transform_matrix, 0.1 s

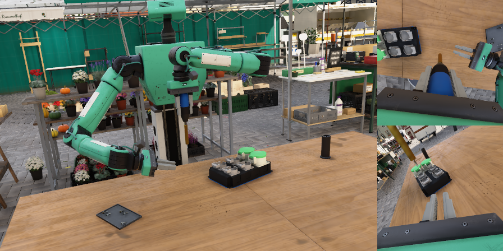R 552 -169 125, 9 95 -29, 96 -16 -24, 13. L 538 -97 331, 0 0 -100, -1 -100 0, 36. Base. Camera 1671 -445 600, -92 29 -27, 32 94 -7
right matrix: 0.276 0.957 0.086 0.552 0.254 -0.159 0.954 -0.169 0.927 -0.241 -0.287 0.125; gripper: 0.013
left matrix: 1.000 -0.007 0.005 0.538 -0.007 -1.000 -0.001 -0.097 0.005 0.001 -1.000 0.331; gripper: 0.036
base: 0.000 0.000 0.000

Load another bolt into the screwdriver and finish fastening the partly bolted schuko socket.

right matrix: 0.536 0.841 0.077 0.568 0.327 -0.291 0.899 -0.196 0.779 -0.457 -0.430 0.116; gripper: 0.010
left matrix: 1.000 -0.007 0.004 0.536 -0.007 -1.000 -0.001 -0.067 0.004 0.001 -1.000 0.375; gripper: 0.000
